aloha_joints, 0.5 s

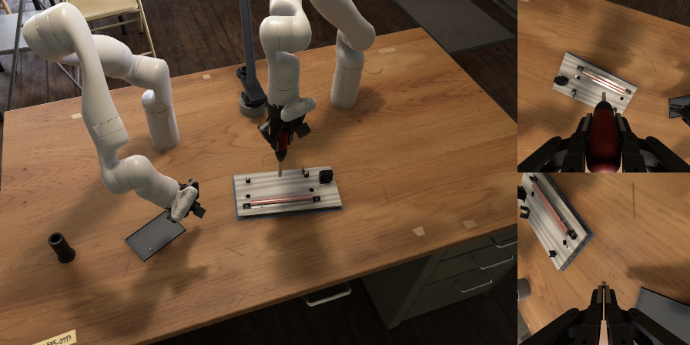R joints -34 43 -31 105 -3 55 45, 420 -307 94, -23 41 -88, 53 -70 -47, 2. L joints 79 40 62 74 -34 85 -36, 416 -53 271, 2 1 -100, 26 -97 0, 32. Camera 1155 -357 1109, -60 20 -77, 31 95 0
[1.384, 0.695, 1.088, 1.288, -0.596, 1.486, -0.625, 0.38, -0.597, 0.744, -0.544, 1.829, -0.044, 0.958, 0.787, 0.02]

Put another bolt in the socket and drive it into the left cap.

[1.384, 0.694, 1.089, 1.286, -0.595, 1.488, -0.626, 0.00, -0.657, 0.896, -0.707, 1.775, -0.077, 1.000, 1.054, 0.00]
